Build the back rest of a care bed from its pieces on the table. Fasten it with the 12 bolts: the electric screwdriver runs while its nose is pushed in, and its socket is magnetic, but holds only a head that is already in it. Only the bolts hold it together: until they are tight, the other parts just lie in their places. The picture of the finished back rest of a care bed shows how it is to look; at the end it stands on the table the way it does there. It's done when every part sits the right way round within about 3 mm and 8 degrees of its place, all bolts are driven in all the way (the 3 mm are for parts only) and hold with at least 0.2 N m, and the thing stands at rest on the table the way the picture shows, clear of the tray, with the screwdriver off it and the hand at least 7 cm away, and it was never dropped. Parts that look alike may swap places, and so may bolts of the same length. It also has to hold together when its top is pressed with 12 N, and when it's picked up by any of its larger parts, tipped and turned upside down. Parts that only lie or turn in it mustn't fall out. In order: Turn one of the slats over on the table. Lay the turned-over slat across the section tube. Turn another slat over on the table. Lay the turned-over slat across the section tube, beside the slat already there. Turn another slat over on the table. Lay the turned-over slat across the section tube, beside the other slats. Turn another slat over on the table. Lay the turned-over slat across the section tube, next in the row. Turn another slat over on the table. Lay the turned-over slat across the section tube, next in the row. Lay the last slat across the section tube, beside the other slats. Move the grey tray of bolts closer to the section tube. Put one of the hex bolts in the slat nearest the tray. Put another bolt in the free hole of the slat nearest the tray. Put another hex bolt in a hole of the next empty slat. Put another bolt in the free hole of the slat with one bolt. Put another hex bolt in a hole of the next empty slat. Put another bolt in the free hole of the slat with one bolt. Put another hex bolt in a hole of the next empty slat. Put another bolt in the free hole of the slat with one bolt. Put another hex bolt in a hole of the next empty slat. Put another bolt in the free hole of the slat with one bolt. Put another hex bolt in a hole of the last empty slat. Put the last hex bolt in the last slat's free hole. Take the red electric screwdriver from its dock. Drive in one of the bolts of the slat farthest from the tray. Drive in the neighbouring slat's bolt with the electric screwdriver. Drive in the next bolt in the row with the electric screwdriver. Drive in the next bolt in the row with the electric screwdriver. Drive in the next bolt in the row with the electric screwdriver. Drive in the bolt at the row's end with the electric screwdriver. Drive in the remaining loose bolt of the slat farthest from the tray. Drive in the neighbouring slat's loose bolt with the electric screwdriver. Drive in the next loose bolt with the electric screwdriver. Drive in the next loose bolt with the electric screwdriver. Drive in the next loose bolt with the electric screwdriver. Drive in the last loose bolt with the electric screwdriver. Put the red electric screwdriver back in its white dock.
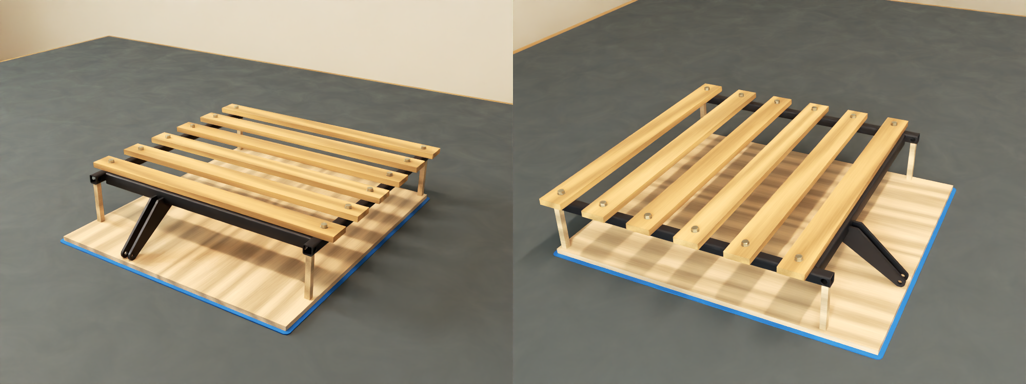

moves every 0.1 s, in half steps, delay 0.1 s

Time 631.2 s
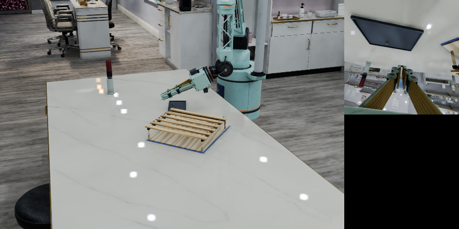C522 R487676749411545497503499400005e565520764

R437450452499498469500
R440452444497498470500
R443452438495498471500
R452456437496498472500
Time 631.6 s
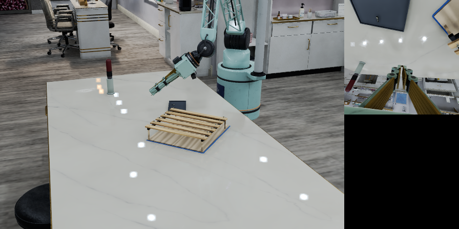C522 R473665739423564498502499400005e557503785

R462462439496496477500
R466468439496498480500
R468474438496498480500
R470480437497498479500
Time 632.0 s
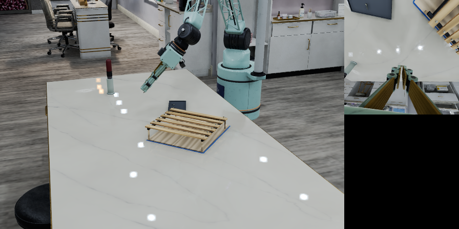C522 R463657725437578497502498400005e552499793

R474482432497498481500
R482484425496498480500
R489484422497498479500
R494490414498498476500
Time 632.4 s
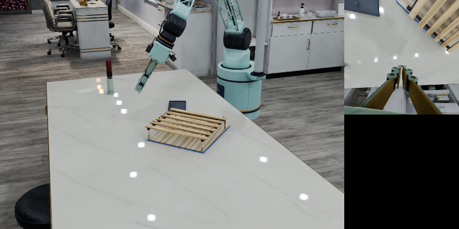C522 R458652710451587496502497400005e546503791

R501494406496500472500
R508506402495500471500
R516518405495498471500
R527528408495498471500
